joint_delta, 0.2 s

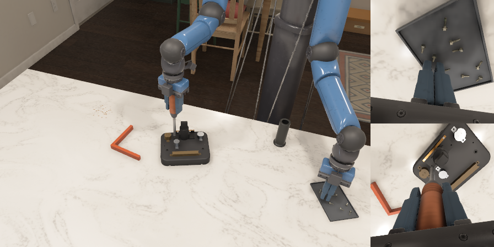R joints -23 21 78 0 -99 8, 532 -27 948, 1 0 -100, -25 97 0, 32. L joints 53 0 77 8 -66 -35, 328 498 788, 20 8 -98, -34 94 0, 6. Torso joints 816. Base. Camera 1082 658 1674, -49 -55 -68, -75 66 0

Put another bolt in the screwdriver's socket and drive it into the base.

R499498501500502500468 L499502486499514507502 B500500500
